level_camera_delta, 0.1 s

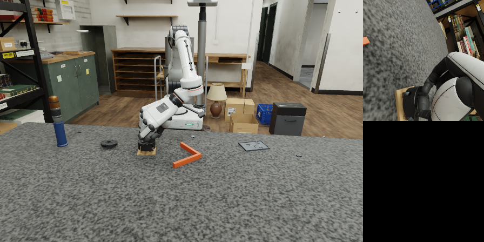R -137 432 877, -41 87 26, -67 -9 -74, 0, tips 24 51 153, 26 79 156, 9 64 89, -14 60 80, -31 60 72. Base. Camera 487, 0 36 93, 100 -1 0

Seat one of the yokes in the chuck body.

R499500500506500506500t503514494i502488494m500500500r500500500l501499500 B500500500
